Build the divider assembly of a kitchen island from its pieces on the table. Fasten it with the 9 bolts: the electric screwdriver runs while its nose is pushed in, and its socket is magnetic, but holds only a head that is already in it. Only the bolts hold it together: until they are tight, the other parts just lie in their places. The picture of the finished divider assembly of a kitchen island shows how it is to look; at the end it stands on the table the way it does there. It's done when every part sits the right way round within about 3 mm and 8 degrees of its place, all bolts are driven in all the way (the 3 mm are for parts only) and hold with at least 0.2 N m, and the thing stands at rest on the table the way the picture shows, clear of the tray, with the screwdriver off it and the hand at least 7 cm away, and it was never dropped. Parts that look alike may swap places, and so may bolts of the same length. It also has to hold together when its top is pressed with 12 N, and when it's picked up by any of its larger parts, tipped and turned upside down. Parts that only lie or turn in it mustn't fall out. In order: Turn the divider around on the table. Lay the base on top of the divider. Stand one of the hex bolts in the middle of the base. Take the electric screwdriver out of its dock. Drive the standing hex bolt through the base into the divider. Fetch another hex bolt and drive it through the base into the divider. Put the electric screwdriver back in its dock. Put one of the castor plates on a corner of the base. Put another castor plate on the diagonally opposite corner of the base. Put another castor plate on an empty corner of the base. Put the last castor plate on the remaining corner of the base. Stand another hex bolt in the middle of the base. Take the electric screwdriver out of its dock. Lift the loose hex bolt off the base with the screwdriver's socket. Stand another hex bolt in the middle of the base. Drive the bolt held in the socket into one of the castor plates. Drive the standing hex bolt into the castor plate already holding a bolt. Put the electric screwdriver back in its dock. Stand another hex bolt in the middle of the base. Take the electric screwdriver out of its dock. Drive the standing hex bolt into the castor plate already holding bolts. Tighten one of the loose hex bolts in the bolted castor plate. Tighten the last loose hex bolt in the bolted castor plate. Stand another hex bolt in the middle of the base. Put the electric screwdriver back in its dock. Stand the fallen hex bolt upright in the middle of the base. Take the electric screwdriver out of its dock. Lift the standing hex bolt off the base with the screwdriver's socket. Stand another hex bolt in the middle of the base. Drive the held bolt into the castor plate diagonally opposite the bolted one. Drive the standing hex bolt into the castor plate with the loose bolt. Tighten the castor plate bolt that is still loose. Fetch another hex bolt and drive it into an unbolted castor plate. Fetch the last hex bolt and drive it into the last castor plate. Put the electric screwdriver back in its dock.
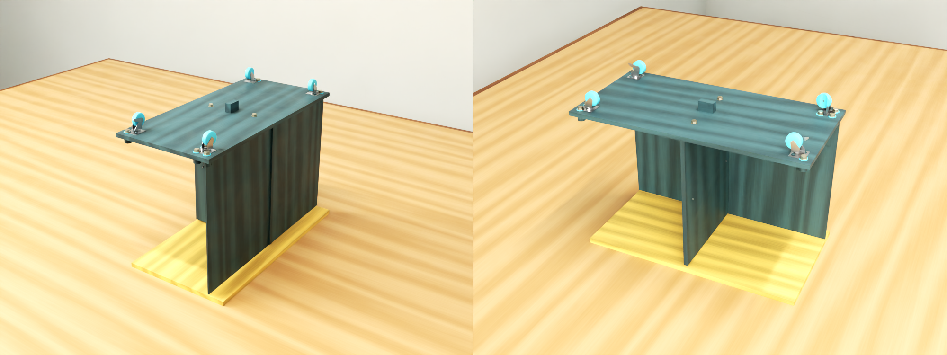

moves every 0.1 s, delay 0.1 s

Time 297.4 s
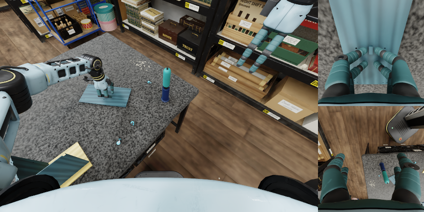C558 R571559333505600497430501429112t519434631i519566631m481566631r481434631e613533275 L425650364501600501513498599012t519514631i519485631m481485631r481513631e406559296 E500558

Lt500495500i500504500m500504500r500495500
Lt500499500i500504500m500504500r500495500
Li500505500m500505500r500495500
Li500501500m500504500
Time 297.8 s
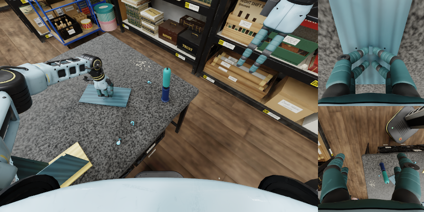C558 R571559333505600497430501429112t519434631i519566631m481566631r481434631e613533275 L425650364501600502513498599005t519510632i519488631m481489631r481508631e405559297 E500558

Li500499500m500504500
Lt500497499i500504499m500503499r500497499
Lt500486493i500520490m500518490r500481489
Lt500477487i500533479m500531479r500469478
L499500498t500473483i500538471m500536471r500463470
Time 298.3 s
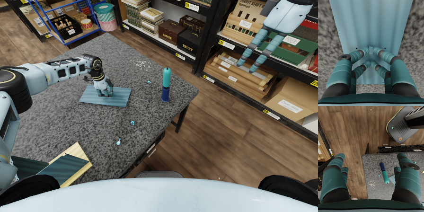C558 R571559333505600497430501429112t519434631i519566631m481566631r481434631e613533276 L425650364501600501513499599003t519510631i519490631m481493631r481505631e406559297 E500558

L499494498i500537473m500535472r500465471
L499487499
L499482499t500477486i500533475m500533474r500467472
L500482499
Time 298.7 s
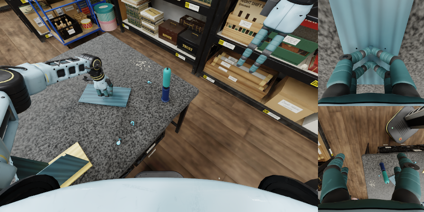C558 R571559333505600497430501429112t519434631i519566631m481566631r481434631e613533275 L424649364501600501513499599000t519506629i519494629m481495629r481502630e405558296 E500558

L500487499
L500492499
hold
hold
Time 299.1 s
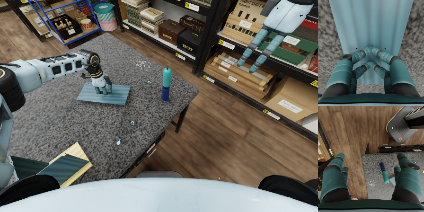C558 R571559333505600497430501429112t519434631i519566631m481566631r481434631e613533275 L424644364501600501513499599000t519506629i519494629m481495629r481502629e404556296 E500558

hold
hold
hold
hold
hold
hold
Lt500478486
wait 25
Li500534474
hold
hold
hold
hold
hold
hold
hold
hold
hold
hold
hold
hold
hold
hold
hold
hold
L500496498
L499488497
L499478495
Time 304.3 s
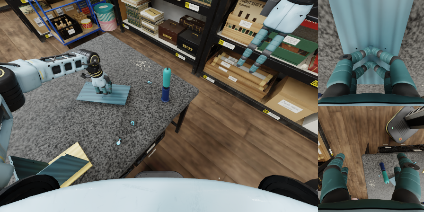C558 R571559333505600497430501429112t519434631i519566631m481566631r481434631e613533275 L425644364501600501513499599000t519506629i519494629m481495629r481502629e404556296 E500558

L499467494
L499458492
L499450490
L500444489e487472489
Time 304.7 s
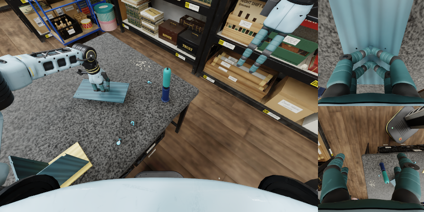C558 R571559333505600497430501429112t519434631i519566631m481566631r481434631e613533275 L424636362501600502513498599000t519506629i519494629m481495629r481502629e400551293 E500558

L501439488
L502436487
L501436486
L500439482
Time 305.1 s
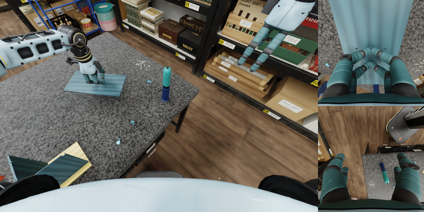C558 R571558333505600497429501429112t519434631i519566631m481566631r481434631e613532275 L424616359501600502513498599000t519506629i519494629m481495629r481502629e395541289 E500558

L500444474
L500450466
L500458458t499478487
L500465455
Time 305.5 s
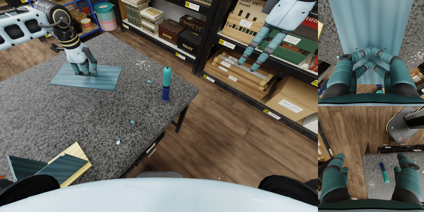C558 R571558333505600497430501429112t519434631i519566631m481566631r481434631e613532275 L425598352501600502513498599000t519506629i519494629m481495629r481502629e390535283 E500558

L499472457
L499477463t500478487
L499482471
L500487478e494496489
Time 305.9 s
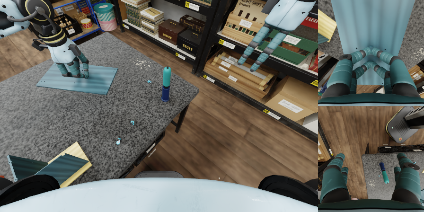C558 R571558333505600497430501429112t519434631i519566631m481566631r481434631e613532276 L424588340501600502513497599000t518506629i519494629m481495629r481502629e383533274 E500558

hold
hold
hold
hold
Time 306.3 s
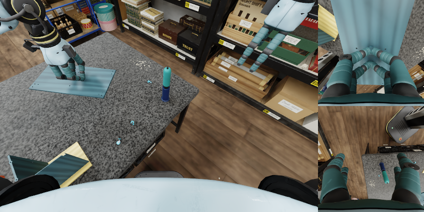C558 R571558334505600497430501429112t519434631i519566631m481566631r481434631e613532276 L424586334501600502513498599000t518506629i519494629m481495629r481502629e381533270 E500558

hold
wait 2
R500496499 L500496499
R500489499e499490501 L500489499e501490501
R500480499e499480501 L500479499e501480501
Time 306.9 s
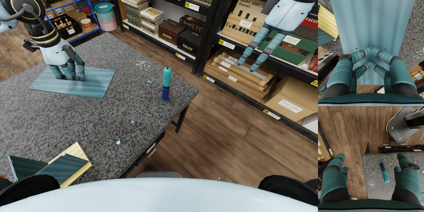C558 R571558334505600497430501429112t519434631i519566631m481566631r481434631e613532276 L424585334501600501513499599000t518506629i519494629m481495629r481502629e381533270 E500558

R500471498e500470501 L500471498e501470501
R500466498e500465501 L500465498e501464502
R500464498e500464501 L500463498e501463502
R500467499e500466502 L500466499e501465502
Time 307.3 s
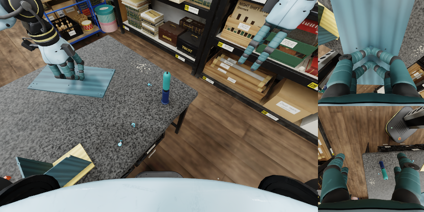C558 R571557333505600497430501429112t519434631i519566631m481566631r481434631e613533276 L424584334501600501513499599000t518506629i519494629m481495629r481502629e381533270 E500558

R500472499e500472502 L500472499e500472503
R500482499 L500482499
hold
hold
